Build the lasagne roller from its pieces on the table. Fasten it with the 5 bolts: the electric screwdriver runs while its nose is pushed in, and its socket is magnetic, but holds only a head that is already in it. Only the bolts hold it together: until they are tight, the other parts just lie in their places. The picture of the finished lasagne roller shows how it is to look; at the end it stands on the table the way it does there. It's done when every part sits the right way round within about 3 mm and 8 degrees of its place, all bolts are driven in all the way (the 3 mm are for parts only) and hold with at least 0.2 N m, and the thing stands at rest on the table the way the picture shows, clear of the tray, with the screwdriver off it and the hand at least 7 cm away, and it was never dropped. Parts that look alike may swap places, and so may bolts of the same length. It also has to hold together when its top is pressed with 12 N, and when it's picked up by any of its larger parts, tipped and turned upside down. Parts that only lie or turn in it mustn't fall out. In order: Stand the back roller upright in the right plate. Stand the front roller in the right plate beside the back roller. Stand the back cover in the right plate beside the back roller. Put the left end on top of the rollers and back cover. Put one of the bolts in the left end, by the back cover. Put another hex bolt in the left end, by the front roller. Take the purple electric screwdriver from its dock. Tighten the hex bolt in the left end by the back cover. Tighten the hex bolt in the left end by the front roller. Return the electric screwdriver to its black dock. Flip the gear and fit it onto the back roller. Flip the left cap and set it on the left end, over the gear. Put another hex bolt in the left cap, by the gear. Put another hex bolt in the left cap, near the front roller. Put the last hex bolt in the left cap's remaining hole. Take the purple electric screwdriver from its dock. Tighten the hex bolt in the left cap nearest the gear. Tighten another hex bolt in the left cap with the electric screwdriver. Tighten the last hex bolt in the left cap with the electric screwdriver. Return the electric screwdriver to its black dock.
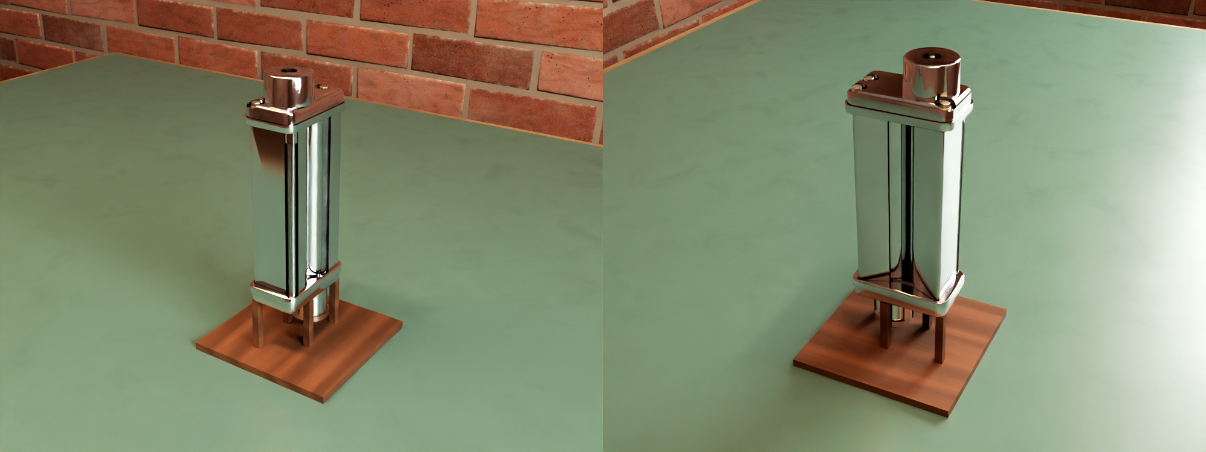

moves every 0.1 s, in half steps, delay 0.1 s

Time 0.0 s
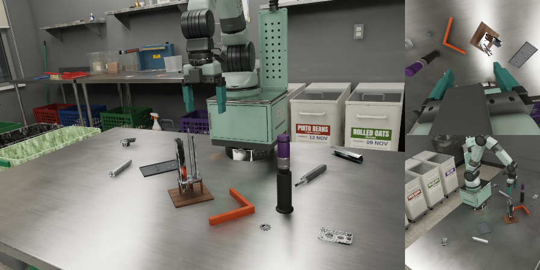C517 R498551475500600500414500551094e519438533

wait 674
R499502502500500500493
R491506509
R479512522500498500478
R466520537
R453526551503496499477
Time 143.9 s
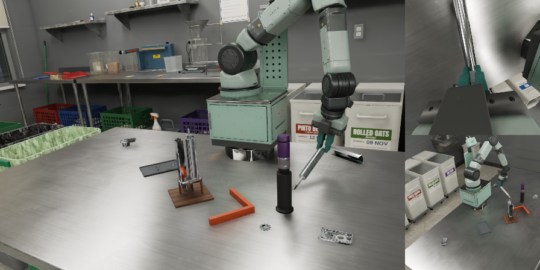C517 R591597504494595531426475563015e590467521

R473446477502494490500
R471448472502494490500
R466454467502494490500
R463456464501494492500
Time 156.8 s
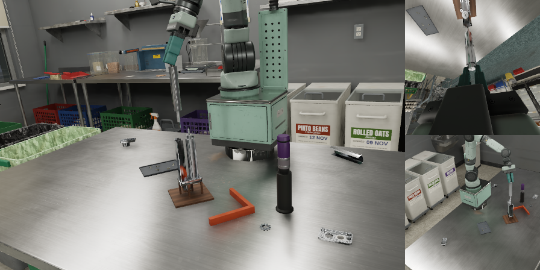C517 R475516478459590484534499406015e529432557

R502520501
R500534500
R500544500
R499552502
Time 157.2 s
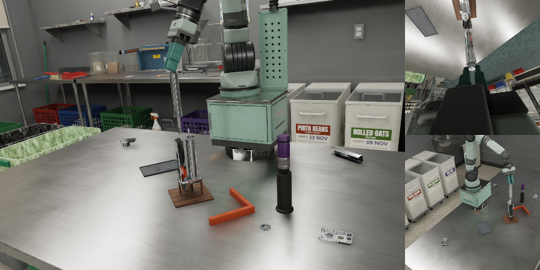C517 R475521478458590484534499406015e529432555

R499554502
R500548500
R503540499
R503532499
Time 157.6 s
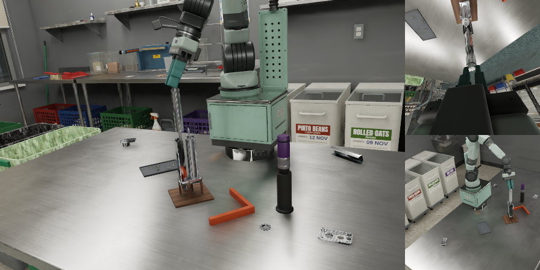C517 R475533478458590484534499406015e528433548

R500522500
R500510500
hold
hold
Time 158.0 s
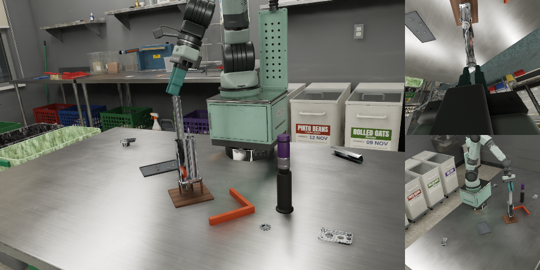C517 R475537478459590485534499406015e528434544

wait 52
R499500502
R499504502
R501506503
hold
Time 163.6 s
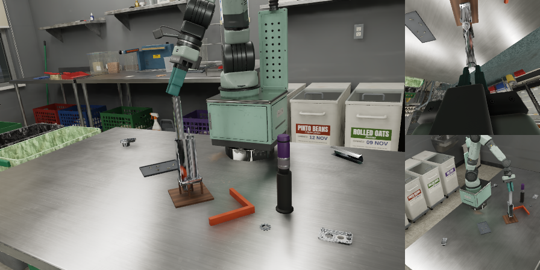C517 R475538478459590484534499406015e528434544

R500500500
hold
hold
R503498499
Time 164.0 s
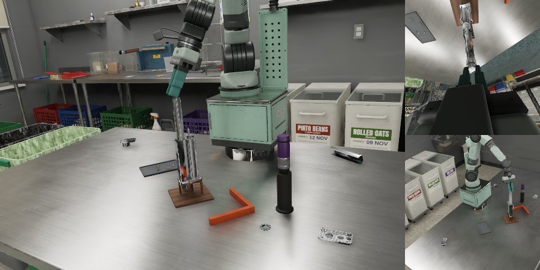C517 R475538478459590485534499406015e528434543

hold
R502498501
R501502503
R502506501
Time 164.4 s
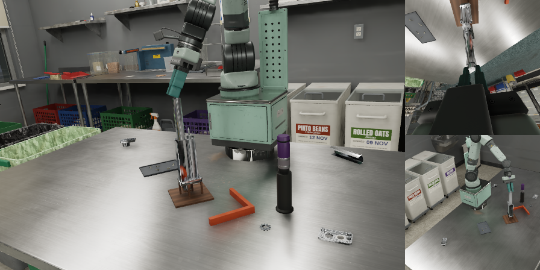C517 R475539478458590485534499406015e528434543

R500508500
R500508500
R502510501
R502510501
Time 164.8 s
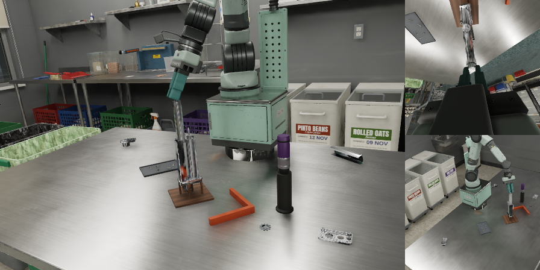C517 R475541478458590484534499406015e528434542

R500508500
R497506501
R497506501
R499508502
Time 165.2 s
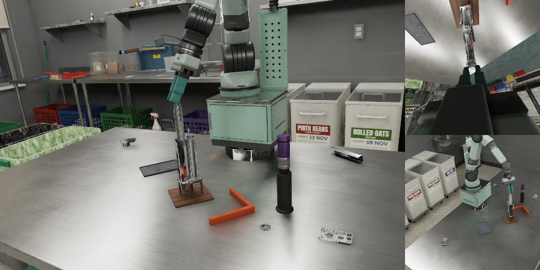C517 R475543478459590484534499406015e528435540

R500508500
R502508501
R502508501e508504486
R502508501
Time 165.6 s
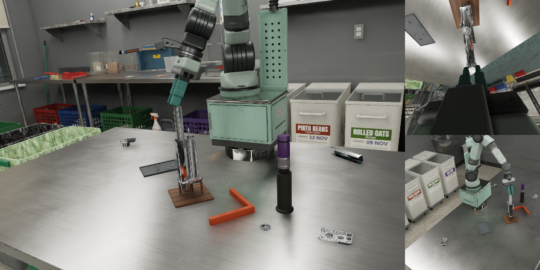C517 R475545478458590485534499406015e528435539

R503508499
R500510500
R501510498
R500508500
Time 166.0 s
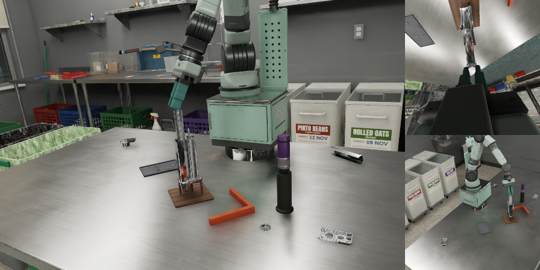C517 R475548478458590484534499406015e530436536

R502506501
R502508501
R502510501
R500510500
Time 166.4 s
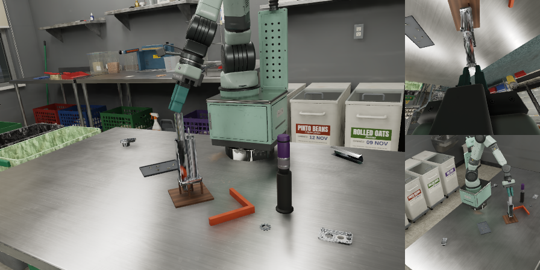C517 R475550478459590484534499406015e530437534

R499508502
R501508503
R502510501
R500510500
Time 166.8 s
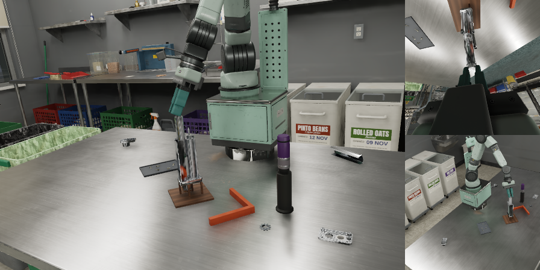C517 R475552479458590484534499406015e530438532

R500508500
R500508500
R503508499
R502508501
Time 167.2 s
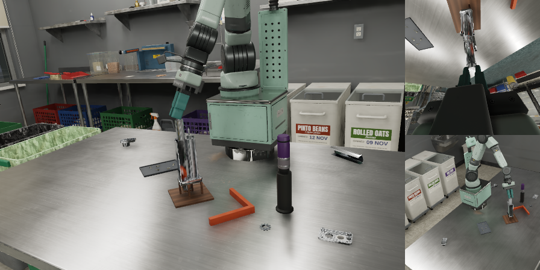C517 R475555478458590484534499406015e531439530

R502508501
R500508500
R500508500
R500508500
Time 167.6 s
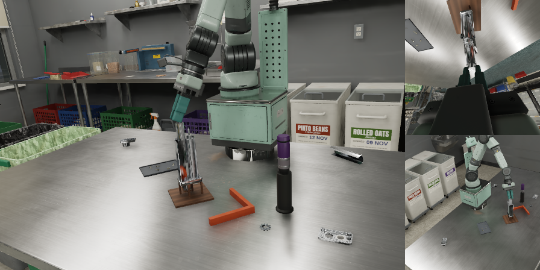C517 R476557478458590485534499406015e531440527

R502508501
R502508501
R500510500
R500510500
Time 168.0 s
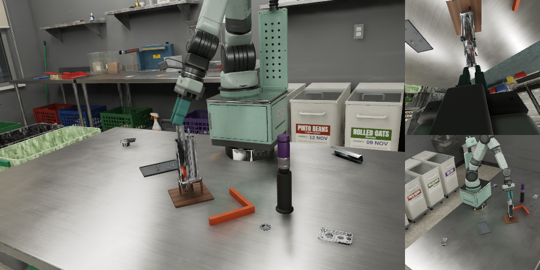C517 R476559478458590484534499406015e532441525

R500506500
hold
R500500500
hold
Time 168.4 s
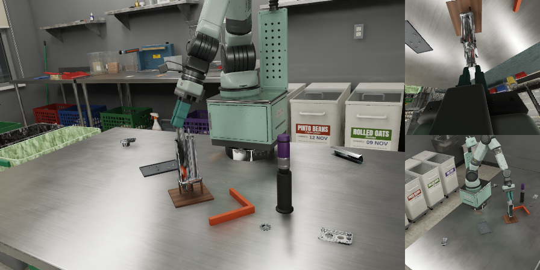C517 R476561478458590485534499406015e532442523

hold
R503498499
R503502499
R500506500
R500508500
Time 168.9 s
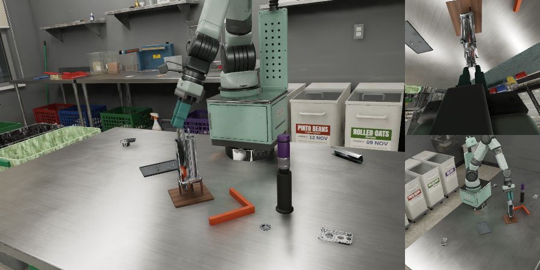C517 R476561478458590485534500406015e532442523

R500506500
R502506501
R500508500
R500508500
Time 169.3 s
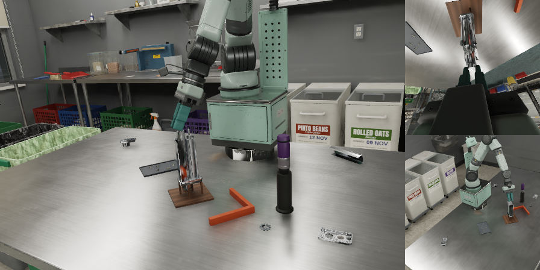C517 R476563478458590485534499406015e533443521

R500506500
R502506501
R502508501
hold
